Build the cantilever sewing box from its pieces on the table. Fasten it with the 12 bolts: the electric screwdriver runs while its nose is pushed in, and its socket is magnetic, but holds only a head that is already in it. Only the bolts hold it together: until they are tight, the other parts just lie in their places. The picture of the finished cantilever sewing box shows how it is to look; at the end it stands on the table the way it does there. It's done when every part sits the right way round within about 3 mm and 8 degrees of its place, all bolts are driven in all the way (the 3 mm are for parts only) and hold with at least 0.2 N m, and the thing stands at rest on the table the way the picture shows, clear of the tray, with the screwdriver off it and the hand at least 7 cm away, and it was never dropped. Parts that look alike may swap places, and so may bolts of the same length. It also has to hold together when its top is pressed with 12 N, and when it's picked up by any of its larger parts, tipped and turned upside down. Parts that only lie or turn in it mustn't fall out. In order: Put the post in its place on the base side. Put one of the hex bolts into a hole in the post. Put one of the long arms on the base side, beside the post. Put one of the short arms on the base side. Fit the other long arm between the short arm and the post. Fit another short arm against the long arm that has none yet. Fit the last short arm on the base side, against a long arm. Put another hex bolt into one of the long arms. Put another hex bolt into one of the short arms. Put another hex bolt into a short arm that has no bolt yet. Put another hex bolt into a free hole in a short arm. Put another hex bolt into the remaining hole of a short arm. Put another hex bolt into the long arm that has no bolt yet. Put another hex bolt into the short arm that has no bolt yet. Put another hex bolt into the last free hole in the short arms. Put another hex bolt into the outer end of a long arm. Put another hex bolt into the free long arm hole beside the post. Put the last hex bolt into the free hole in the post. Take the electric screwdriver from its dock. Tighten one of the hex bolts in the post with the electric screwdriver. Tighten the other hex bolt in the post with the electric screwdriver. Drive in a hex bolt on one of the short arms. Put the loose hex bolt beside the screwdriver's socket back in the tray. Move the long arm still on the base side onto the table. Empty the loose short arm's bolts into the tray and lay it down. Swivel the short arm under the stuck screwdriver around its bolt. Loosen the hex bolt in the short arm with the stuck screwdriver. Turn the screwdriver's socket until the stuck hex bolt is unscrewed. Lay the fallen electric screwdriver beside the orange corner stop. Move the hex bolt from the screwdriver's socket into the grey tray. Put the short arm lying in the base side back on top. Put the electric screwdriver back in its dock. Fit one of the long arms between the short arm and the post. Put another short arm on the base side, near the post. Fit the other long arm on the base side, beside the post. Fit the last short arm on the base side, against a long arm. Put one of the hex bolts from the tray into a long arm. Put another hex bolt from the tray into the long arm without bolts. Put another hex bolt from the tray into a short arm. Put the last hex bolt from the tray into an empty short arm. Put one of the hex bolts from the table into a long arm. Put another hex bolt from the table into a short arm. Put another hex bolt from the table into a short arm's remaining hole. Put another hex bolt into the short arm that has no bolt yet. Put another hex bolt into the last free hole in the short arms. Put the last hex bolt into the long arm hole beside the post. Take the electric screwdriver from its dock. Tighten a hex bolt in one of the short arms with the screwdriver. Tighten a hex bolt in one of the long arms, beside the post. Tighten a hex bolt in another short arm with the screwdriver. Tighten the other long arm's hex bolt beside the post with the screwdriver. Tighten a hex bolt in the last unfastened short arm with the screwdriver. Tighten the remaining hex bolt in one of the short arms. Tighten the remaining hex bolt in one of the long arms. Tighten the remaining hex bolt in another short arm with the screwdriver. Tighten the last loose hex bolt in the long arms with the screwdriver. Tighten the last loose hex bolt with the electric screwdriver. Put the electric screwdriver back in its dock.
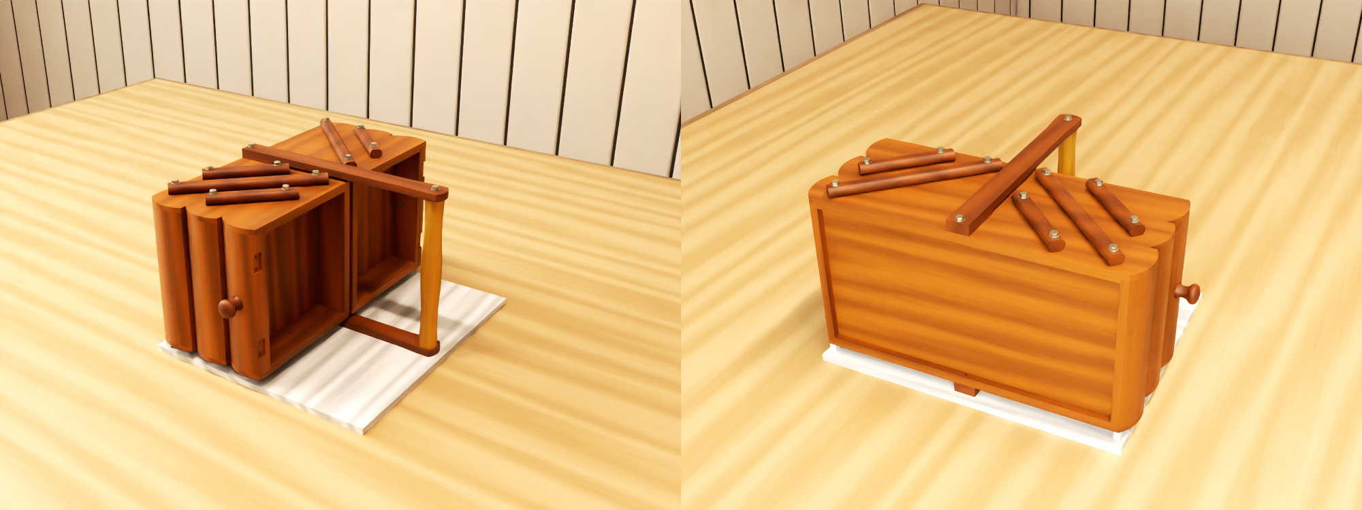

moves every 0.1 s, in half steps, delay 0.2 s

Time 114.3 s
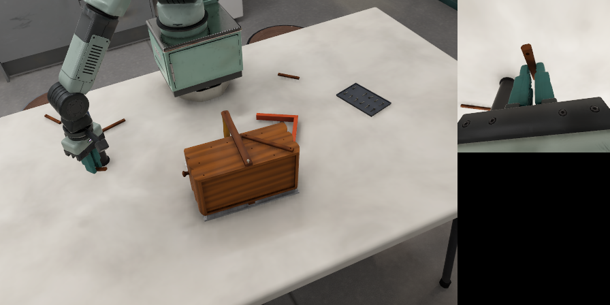C544 R398704451503600499455500411011e435585494

R604444474484478457500
R600444481487480457500
R602444486489478456500
R602444492490478457500
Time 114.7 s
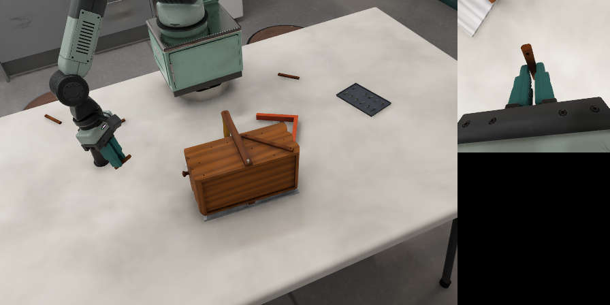C544 R421692445534594490470500405011e430578501

R605446498492478456500
R603450502493478454500
R603462505494478453500
R599480509497478453500
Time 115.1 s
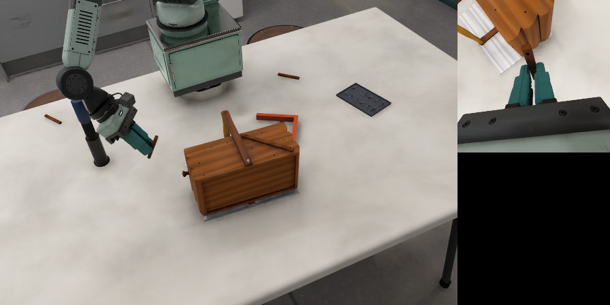C544 R443680444563577492487500401011e426577503

R585504511499480460500
R562526511500486470500
R538534508501492483500
R514528503500496494500
